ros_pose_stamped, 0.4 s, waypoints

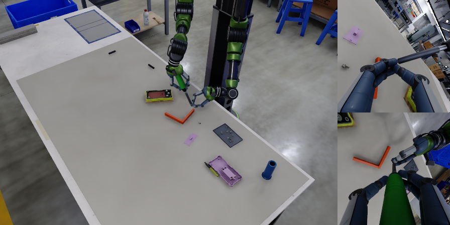R 477 231 984, -21 39 -90, -75 52 41, 19, tips 0 -19 145, 12 17 145, -12 19 146. L 436 282 865, 94 -13 -31, 11 -74 66, 0, tips 0 2 142, 12 -1 144, -12 -3 145. Base. Camera 1236 1101 1995, -42 -55 -73, -80 61 0
right_pose: {position: {x: 0.4767, y: 0.2310, z: 0.9837}, orientation: {x: 0.435, y: -0.871, z: -0.229, w: 0.009}}
right_gripper: {position: 0.0193}
right_thumb: {thumb_x: 0.0000, thumb_y: -0.0185, thumb_z: 0.1446}
right_index: {index_x: 0.0115, index_y: 0.0170, index_z: 0.1454}
right_middle: {middle_x: -0.0115, middle_y: 0.0187, middle_z: 0.1462}
left_pose: {position: {x: 0.4363, y: 0.2816, z: 0.8649}, orientation: {x: 0.768, y: 0.250, z: 0.529, w: 0.260}}
left_gripper: {position: 0.0000}
left_thumb: {thumb_x: 0.0000, thumb_y: 0.0015, thumb_z: 0.1424}
left_index: {index_x: 0.0115, index_y: -0.0009, index_z: 0.1441}
left_middle: {middle_x: -0.0115, middle_y: -0.0025, middle_z: 0.1449}
base: {forward: 0.0000, left: 0.0000, turn_left: 0.000}

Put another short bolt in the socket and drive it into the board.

right_pose: {position: {x: 0.4770, y: 0.2311, z: 0.9841}, orientation: {x: 0.435, y: -0.871, z: -0.228, w: 0.006}}
right_gripper: {position: 0.0045}
right_thumb: {thumb_x: 0.0000, thumb_y: 0.0095, thumb_z: 0.1309}
right_index: {index_x: 0.0115, index_y: -0.0029, index_z: 0.1365}
right_middle: {middle_x: -0.0115, middle_y: -0.0066, middle_z: 0.1348}
left_pose: {position: {x: 0.4352, y: 0.2829, z: 0.8627}, orientation: {x: 0.768, y: 0.250, z: 0.530, w: 0.259}}
left_thumb: {thumb_x: 0.0000, thumb_y: 0.0003, thumb_z: 0.1426}
left_index: {index_x: 0.0115, index_y: -0.0003, index_z: 0.1444}
left_middle: {middle_x: -0.0115, middle_y: -0.0009, middle_z: 0.1442}
base: {forward: 0.0000, left: 0.0001, turn_left: 0.000}
